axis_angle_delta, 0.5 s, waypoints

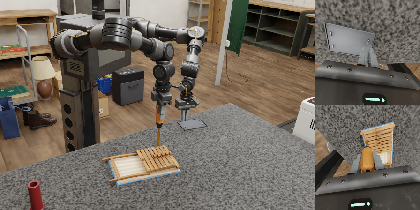R 511 -144 213, -2 -3 -100, 78 -62 0, 31. L 501 164 51, 1 -2 -100, -62 -79 1, 7. Base. Camera 1051 -1158 829, -43 79 -44, 86 50 5

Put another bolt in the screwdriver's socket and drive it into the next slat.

right position: 0.0 0.0 0.2; rotation: -0.43 0.90 -0.12 0.1; gripper: 0.0
left position: -0.1 0.3 -1.2; rotation: 0.62 0.60 0.50 1.2; gripper: 0.9
